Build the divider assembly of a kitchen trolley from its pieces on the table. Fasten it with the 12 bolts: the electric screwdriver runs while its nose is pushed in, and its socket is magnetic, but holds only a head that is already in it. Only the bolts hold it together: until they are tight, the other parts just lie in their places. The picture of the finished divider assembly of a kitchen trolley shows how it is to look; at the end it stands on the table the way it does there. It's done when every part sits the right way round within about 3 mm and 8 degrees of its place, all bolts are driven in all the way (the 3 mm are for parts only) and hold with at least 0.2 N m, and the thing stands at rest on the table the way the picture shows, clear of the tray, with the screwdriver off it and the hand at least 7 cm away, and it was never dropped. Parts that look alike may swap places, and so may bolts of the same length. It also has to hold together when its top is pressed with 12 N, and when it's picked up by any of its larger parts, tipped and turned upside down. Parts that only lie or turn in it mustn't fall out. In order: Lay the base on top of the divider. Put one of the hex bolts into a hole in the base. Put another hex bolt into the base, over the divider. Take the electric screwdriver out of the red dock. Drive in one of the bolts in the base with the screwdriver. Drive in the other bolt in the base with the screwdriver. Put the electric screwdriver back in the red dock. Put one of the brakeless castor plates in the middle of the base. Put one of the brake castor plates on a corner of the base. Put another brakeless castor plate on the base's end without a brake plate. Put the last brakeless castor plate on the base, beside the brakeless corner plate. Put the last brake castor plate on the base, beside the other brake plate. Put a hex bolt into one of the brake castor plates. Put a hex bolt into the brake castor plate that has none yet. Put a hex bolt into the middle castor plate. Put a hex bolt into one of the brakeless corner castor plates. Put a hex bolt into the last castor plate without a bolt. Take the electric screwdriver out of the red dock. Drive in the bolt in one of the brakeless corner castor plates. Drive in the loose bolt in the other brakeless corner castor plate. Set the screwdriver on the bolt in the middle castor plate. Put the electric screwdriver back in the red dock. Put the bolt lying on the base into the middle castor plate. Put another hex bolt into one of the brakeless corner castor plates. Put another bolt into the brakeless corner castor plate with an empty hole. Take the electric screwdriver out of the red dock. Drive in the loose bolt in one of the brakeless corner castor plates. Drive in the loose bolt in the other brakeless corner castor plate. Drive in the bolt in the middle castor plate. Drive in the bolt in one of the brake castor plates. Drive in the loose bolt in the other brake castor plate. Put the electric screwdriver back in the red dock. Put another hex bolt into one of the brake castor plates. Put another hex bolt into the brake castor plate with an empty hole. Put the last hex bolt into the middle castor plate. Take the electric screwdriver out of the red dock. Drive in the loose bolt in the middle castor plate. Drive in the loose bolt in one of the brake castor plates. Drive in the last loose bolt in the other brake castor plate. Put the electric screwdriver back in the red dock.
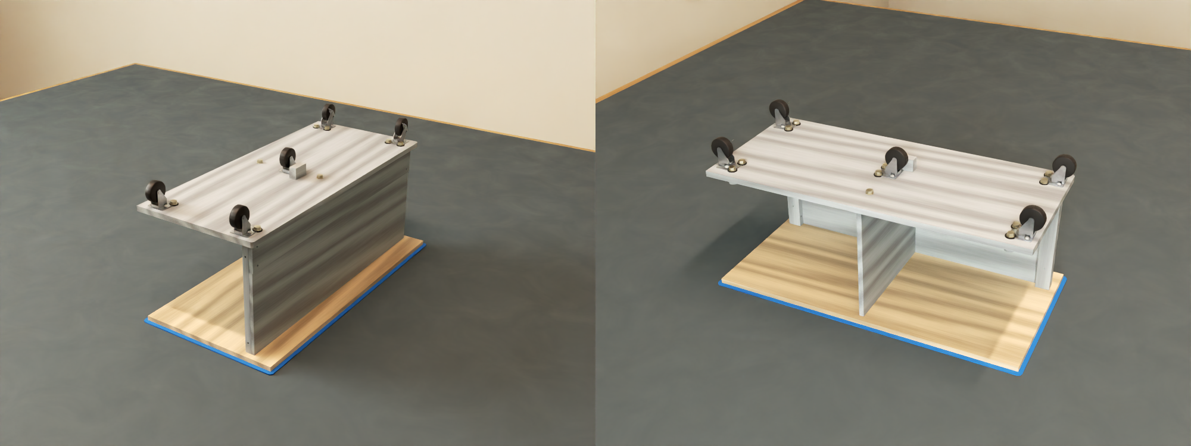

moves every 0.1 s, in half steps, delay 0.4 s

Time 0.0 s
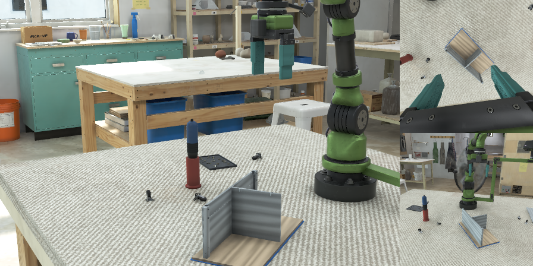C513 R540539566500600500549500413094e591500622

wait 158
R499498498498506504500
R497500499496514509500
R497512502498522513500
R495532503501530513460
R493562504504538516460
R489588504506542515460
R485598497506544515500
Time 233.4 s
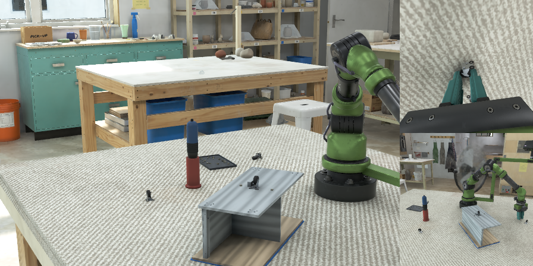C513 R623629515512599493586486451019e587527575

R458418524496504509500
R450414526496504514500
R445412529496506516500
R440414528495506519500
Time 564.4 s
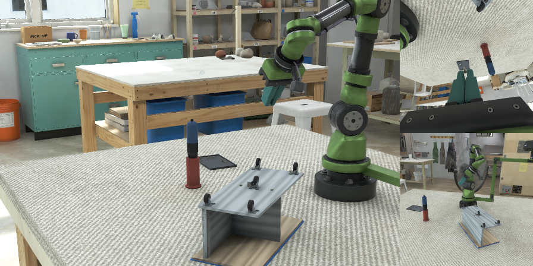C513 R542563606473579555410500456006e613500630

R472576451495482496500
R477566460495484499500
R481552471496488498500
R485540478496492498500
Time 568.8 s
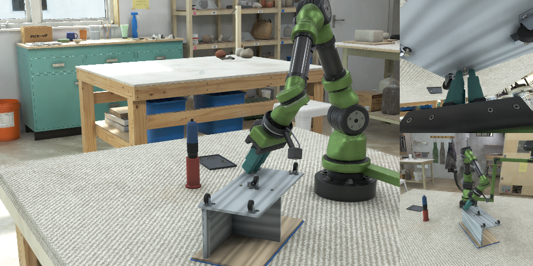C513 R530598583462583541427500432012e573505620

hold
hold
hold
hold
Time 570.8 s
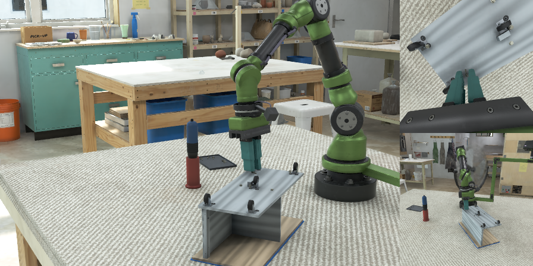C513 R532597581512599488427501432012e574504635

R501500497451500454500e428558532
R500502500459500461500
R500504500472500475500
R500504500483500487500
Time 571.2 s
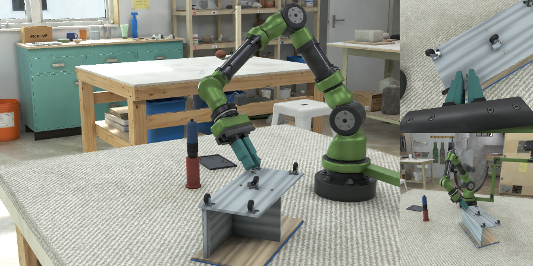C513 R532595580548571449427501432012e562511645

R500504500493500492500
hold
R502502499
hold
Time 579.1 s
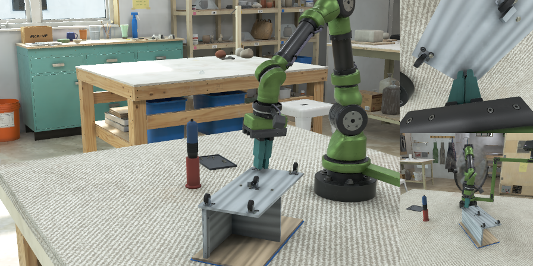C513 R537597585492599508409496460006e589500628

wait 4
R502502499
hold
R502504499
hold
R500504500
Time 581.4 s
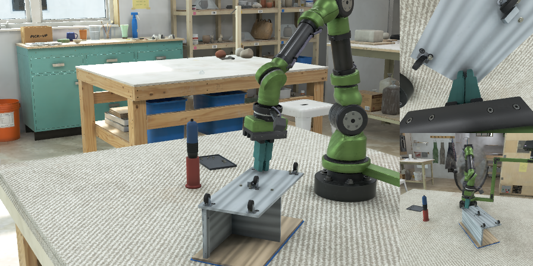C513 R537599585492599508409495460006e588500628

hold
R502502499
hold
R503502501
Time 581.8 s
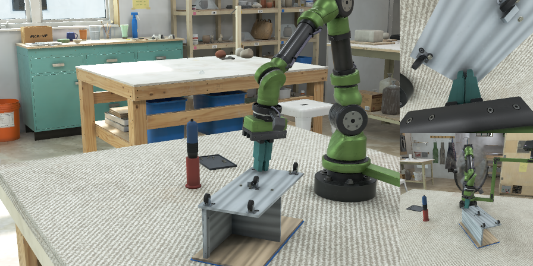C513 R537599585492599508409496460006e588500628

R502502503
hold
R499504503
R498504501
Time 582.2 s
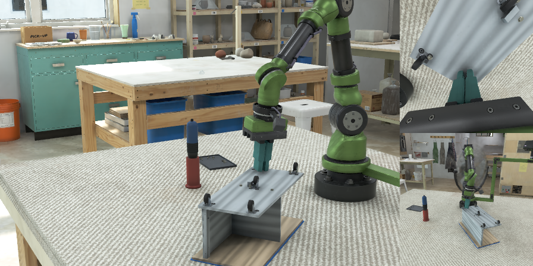C513 R537599585491599508409495460006e588500628

hold
R500504500
hold
hold
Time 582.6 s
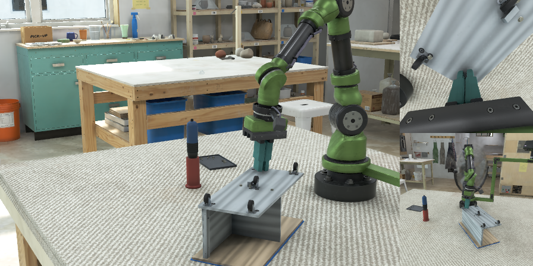C513 R537599585492599507409495460006e588500628

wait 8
R500502500
R500502500500500500514
R500502500500500500506
hold
hold
R500498500
R500494500
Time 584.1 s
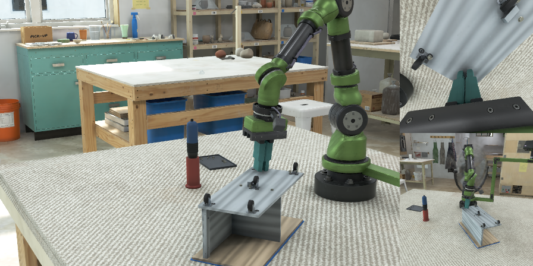C513 R537599585491599508409495460006e588500628

R500488500
R500484500
R500478500
R500474500
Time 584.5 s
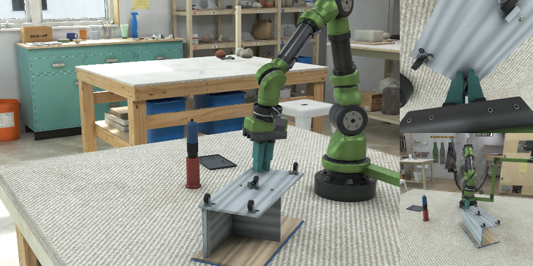C513 R537599585492599508409496460012e588500628

R500476500
R500486500
hold
hold
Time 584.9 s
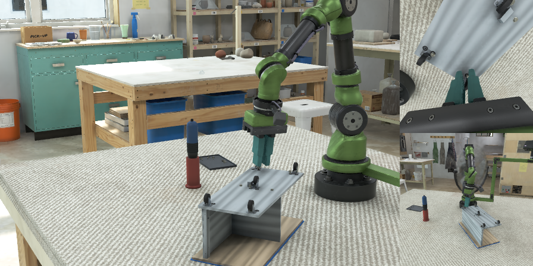C513 R537595585492599508409495460012e591500628

hold
hold
hold
hold
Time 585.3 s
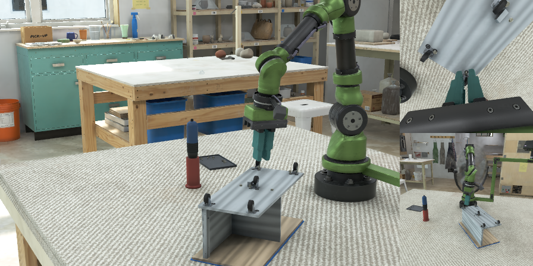C513 R537592585492599508409495460012e593500628

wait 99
R499496503502496499500
R499484505503488501500
R499472510505478501500
R500464516509466500500
R500464525512456498540
R498468533515448494540
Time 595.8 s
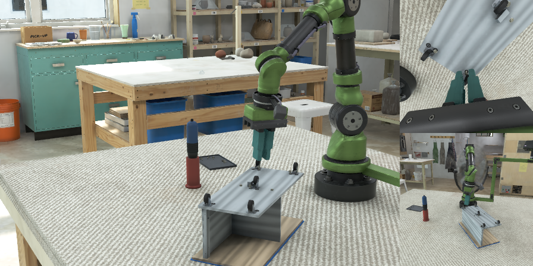C513 R537591586492599508410496457012e593500628

R496476541517442490540
R493486548518438487539
R489496553518436483500
R487506554519436480500
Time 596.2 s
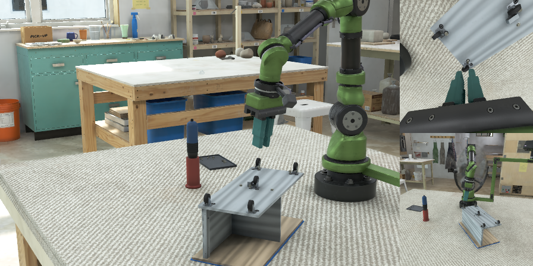C513 R537584590489599513425501433012e599499629

R485514555520436479500
R482518554522436478500
R479520551523436475500
R476520551523436475500
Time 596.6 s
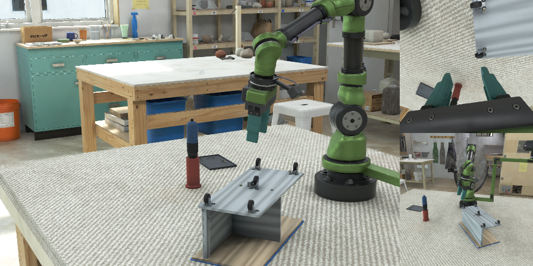C513 R535581601492597521465517408058e601499629

R474518547525438474500
R471518542526438476500
R468516537526438476500
R466512533527438475500e459508505
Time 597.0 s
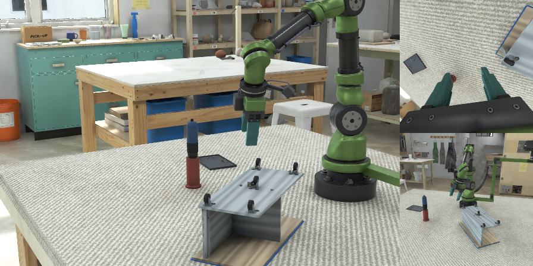C513 R531585613496594534516534407058e595499629

R462510531528440477500
R460510530529440479500
R459512528531440478500
R458514527531440478500
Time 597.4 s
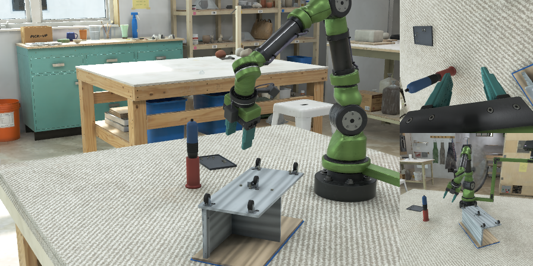C513 R524589622493587549563542434058e587500629

R456518528533442477500
R458520531534442478500
R458522531535444480500
R462522531534448483500
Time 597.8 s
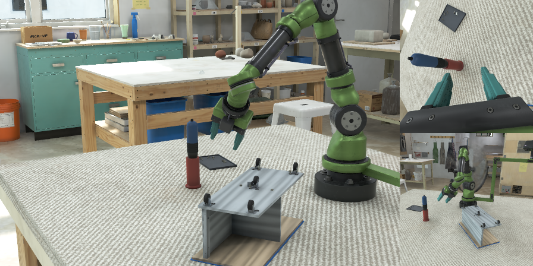C513 R515592629482576562591537480058e578503630

R468524528530454483500
R474522527526462485500
R480518521522472490500
R486514515515480494500
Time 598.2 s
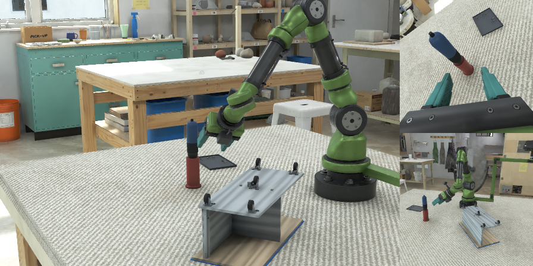C513 R506596636465563569594520529058e571505629

R490510510510486497500
R497504506
R499500503502498499500
hold
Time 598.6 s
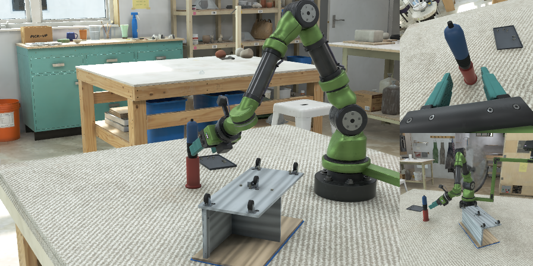C513 R501601641453555569584503554058e566507629

hold
hold
hold
hold
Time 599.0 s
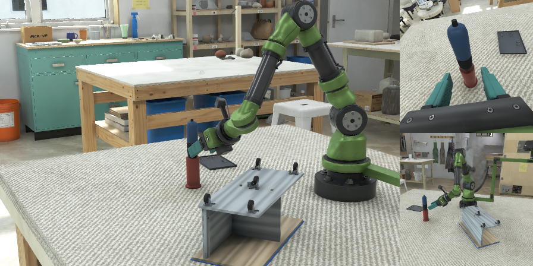C513 R500602642450553569581500559058e565508629

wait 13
R496500505e496502509
R488500516
R483500526
R478500531
R478500531
R483500526
R487500517
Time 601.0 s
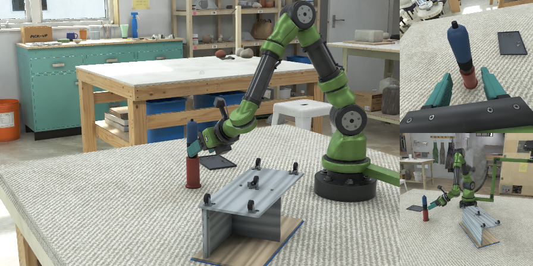C513 R498602644450553569581500559058e564508630

R491500512
R495500507
hold
hold
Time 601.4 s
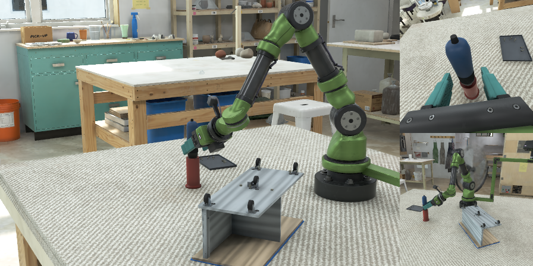C513 R494602650450553569581500559058e563509633

R500500500500500500460
R500500500500500500460
R500500500500500500460
hold
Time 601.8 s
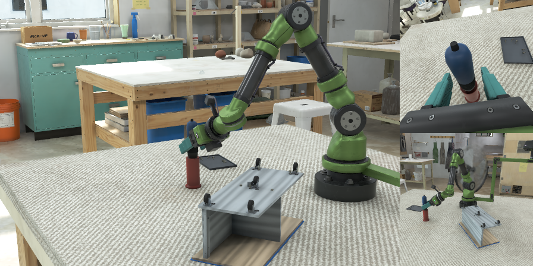C513 R493602652450553569581500559058e563509633

hold
R500500500500500500460
R500500500500500500490
R500500500500500500490
R500500500500500500490
hold
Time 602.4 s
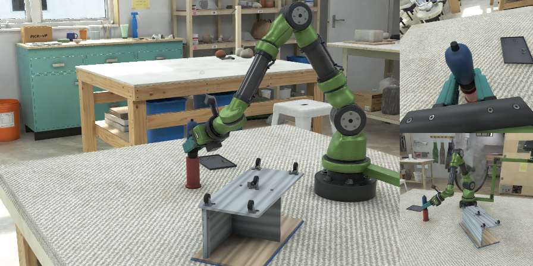C513 R493602652450553569581500559033e563509633

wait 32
R500494500
R500484500
R500468500
R499452498
R497436499
R498424501
R500420500
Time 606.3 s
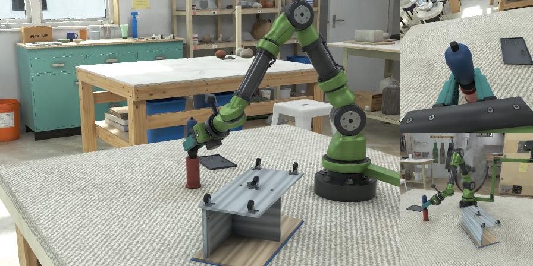C513 R493599652450553569581500559032e564508633

R502420499501500502500
R502432492504500502500
R504448484506498503500
R512446468508492507500
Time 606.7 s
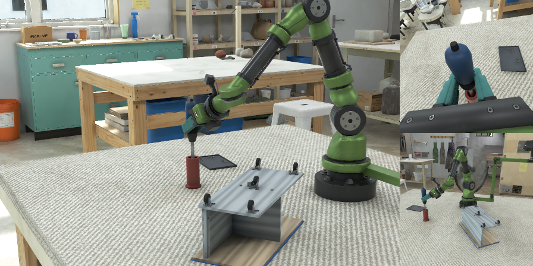C513 R493585652450553569581500559033e574504633

R520440450509490508500
R526446432508488507500
R531458422506486503500
R538468414504484502500
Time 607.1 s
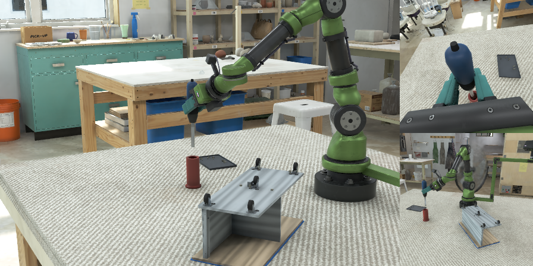C513 R494571649448550569580500560032e584501632

R543478411501484502500
R547484413500482500500
R551488416499482498500
R556488417496482498500
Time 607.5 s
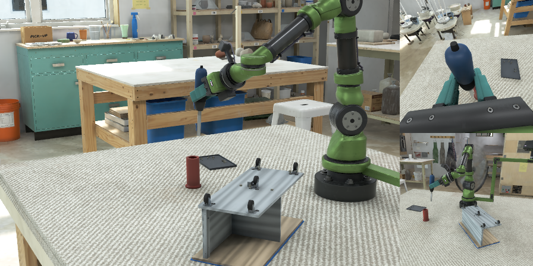C513 R500560633439544566573499568033e594499630

R560488420495482496500
R562490423495482496500e539502503
R564494427495480496500
R562504435495478496500
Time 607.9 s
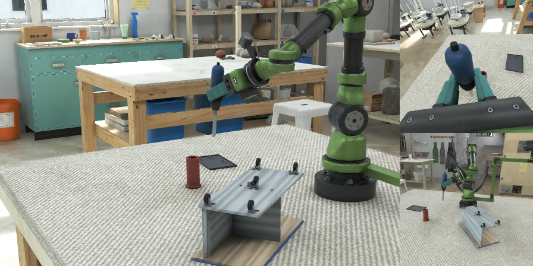C513 R511557614431545557564500577032e602499629

R556516445497476495500
R543524459499476494500
R530530471499480494500
R518528483498484497500
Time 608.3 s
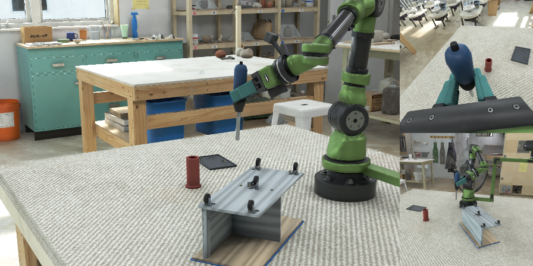C513 R525555597425549544551501586032e610500630

R509522492499490498500
R503512498500494500500
hold
R500498500500500500500
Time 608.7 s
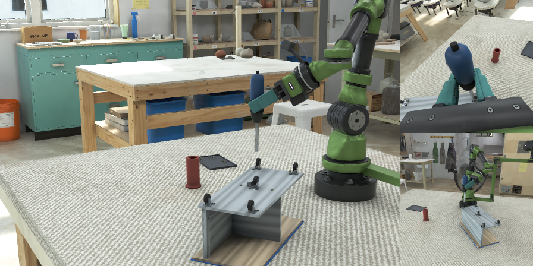C513 R533561589421552531536500593032e615500633

hold
hold
hold
hold
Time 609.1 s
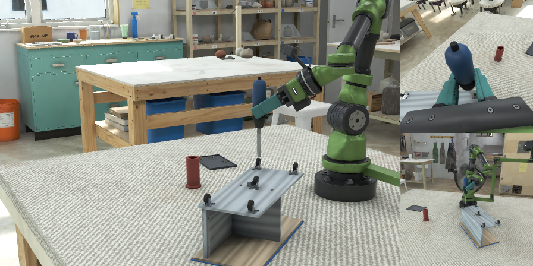C513 R534564588420553527532500595032e616501633

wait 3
R500506500
R500516500
R500520500
R501520502
R501516502
R502512499
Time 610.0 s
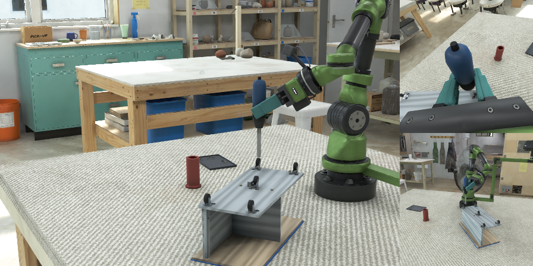C513 R534564588420553528533500595032e616500633

R502508499
R500506500
hold
R501502502
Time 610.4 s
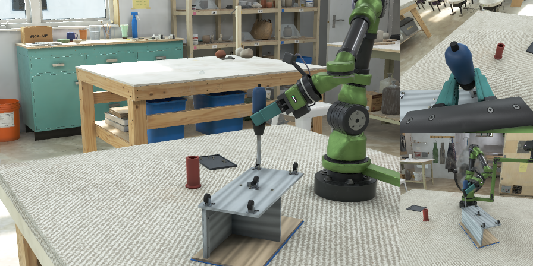C513 R534568589420553528533500595032e613500632

R498500501
R496500500
R496500498
R500500493
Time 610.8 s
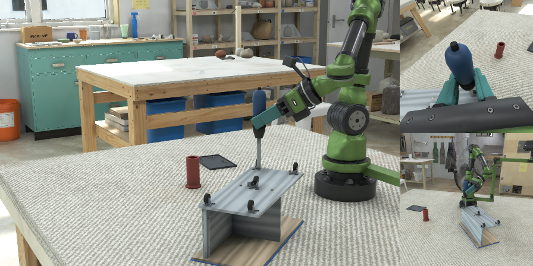C513 R534570589420553528533500595032e612500632

R504500495
R506500499
R506498503
R503498505
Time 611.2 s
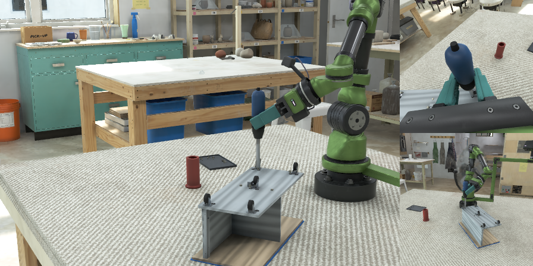C513 R533570589420553528533500594032e611500631

R498500504
R494500501
R495500499
R497500495
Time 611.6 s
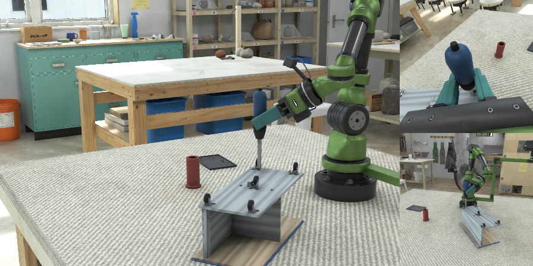C513 R534570588420553528533500595032e611500631

R500500496
R502500496
R506502499
R505502501
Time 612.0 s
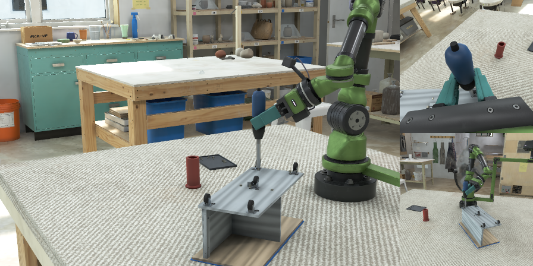C513 R534570588420553528533500594032e611500631

R503502505
R499502505
R497504502
R496504500
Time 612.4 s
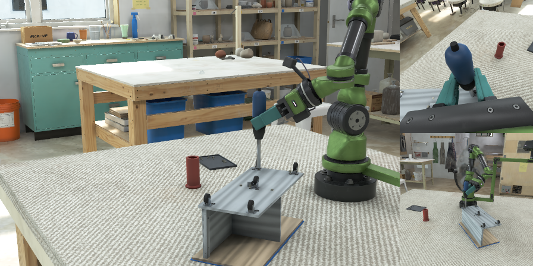C513 R534570588419552528533500594032e610500631

R497502499
R499502498
hold
R500504500
